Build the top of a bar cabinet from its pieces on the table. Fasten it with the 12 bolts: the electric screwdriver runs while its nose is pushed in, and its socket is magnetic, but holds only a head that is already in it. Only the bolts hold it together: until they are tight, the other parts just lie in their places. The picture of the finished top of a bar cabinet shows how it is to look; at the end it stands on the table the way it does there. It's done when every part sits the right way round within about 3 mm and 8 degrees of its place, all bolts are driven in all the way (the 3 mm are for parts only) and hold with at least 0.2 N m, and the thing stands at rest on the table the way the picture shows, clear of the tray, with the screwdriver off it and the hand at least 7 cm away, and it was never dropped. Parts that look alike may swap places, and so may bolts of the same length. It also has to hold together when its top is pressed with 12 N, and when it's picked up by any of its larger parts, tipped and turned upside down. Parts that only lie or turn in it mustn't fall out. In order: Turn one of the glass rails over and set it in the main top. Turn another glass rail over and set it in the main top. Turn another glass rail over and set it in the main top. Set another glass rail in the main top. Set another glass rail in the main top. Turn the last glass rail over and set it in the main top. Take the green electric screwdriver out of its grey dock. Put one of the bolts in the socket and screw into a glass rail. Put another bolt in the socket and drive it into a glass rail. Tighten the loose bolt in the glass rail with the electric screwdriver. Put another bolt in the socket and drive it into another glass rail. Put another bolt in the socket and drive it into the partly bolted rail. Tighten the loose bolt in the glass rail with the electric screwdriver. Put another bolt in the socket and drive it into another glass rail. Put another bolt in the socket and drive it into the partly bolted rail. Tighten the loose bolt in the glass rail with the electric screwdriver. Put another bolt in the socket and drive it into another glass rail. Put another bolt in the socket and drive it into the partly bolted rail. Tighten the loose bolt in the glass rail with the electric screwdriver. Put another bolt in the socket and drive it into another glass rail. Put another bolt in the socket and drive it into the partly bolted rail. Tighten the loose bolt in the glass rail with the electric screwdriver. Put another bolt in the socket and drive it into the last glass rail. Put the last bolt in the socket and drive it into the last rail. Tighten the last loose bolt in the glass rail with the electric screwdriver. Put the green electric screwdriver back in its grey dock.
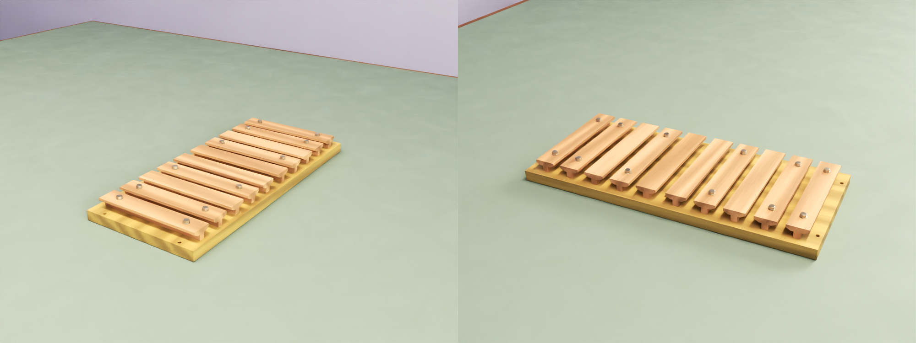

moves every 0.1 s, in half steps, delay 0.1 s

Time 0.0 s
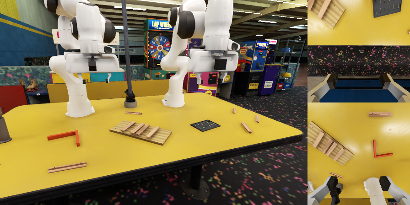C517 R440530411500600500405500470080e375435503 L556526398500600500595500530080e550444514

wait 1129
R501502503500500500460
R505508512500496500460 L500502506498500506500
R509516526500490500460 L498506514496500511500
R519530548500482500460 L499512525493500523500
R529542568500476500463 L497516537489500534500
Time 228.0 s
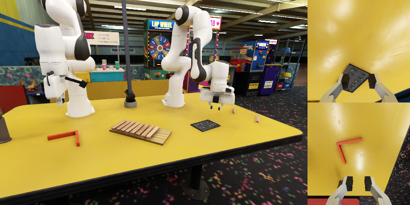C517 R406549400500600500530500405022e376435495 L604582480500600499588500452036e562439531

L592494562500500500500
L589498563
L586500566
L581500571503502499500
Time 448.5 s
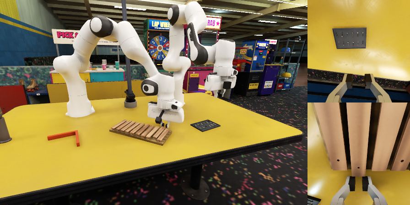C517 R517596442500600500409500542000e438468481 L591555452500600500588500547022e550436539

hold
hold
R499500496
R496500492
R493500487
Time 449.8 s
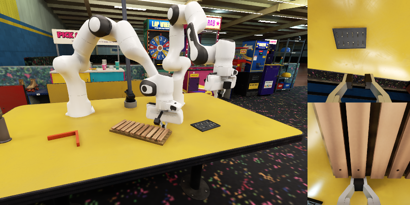C517 R515596438501600500409500542000e437468479 L591555452500600500588500547022e550436539

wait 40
R500498500 L500502500500500500489
R503490505 L496508499
R503478511 L490518499
R500458506500498500500 L481538494
R490444491499494502540 L472560489
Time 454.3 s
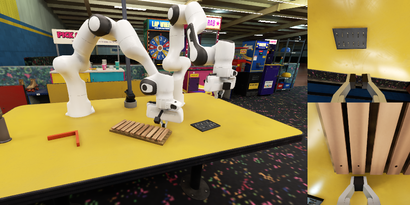C517 R516593439501600500409501542000e437467480 L590557452500600500588500547011e551436538

R471460460499484502540 L468572488
R446494431500474500540 L470572489
R429520413502470501540 L475558492
R428522415502468501540 L483540495
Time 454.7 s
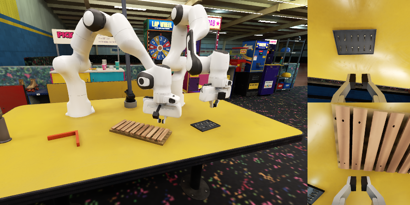C517 R508587429500600500404500529023e430461475 L583572450500600501588500547011e558440526

R424516420500470500531 L492520498
R417506422500472500500e475492467
R414494425500476500500 L500500500
R414484432500478500500
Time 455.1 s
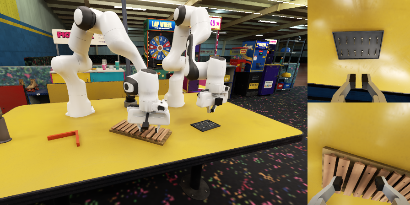C517 R492589413501600500400501506062e424460467 L581576449500600500588500547011e559441524

R411472437499480502500
R412462446499482502500
R413452456500486500500
R411448462500490500500
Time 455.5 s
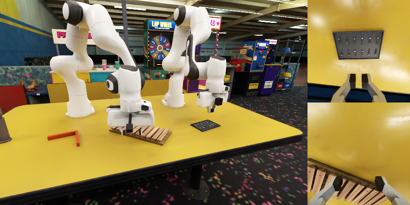C517 R473583400500600500400500491062e413453464 L581576449500600500588500547011e559441524

R411446468500490500500
R410450474501488503500
R406452479501490503500
R402458486501490503500
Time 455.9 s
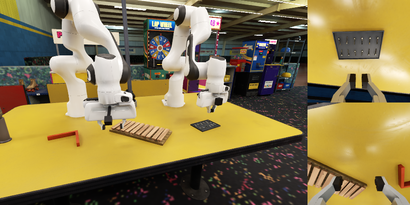C517 R456573394501600500401501483062e404447467 L581576449500600500588500547011e559441524

R406464494500492500500
R415470503500492500500
R424474508500494500500
R429474512501494503500
